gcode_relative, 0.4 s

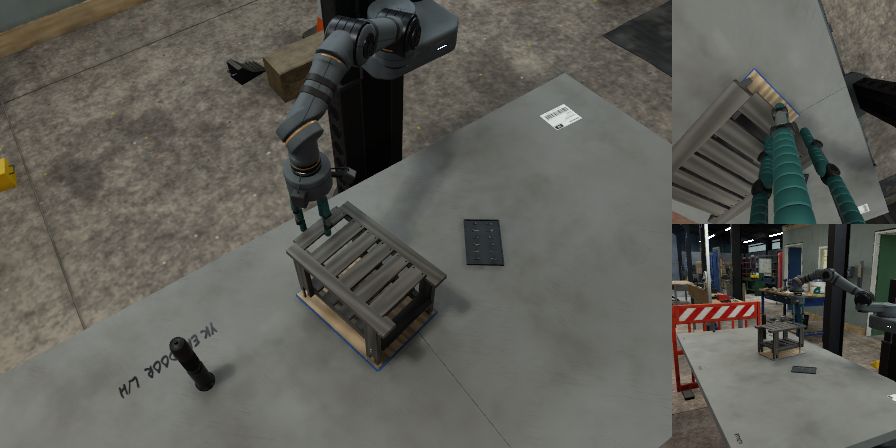R 446 -492 213, 0 0 -100, -98 -20 -1, 54. Base. Camera 1175 -795 1242, -54 26 -80, 53 84 -8

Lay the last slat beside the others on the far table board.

G91 G1 X0.1 Y0.0 Z-0.4 A0.3 B-0.1 C-0.1 S69.3
